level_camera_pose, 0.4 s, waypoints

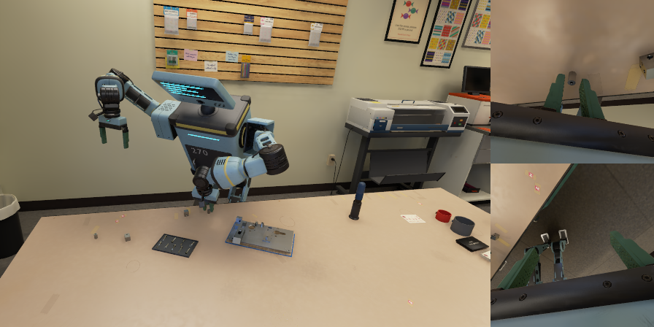R -548 440 1205, 0 100 0, -94 0 35, 110. L -119 703 1138, 9 93 36, -97 0 25, 24. Base. Camera 731, 3 38 92, 100 -7 0
R363610551500600500406500535110 L470676535509593536403500525024 B500500500

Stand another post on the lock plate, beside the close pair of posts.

L470677535509593536403500525024
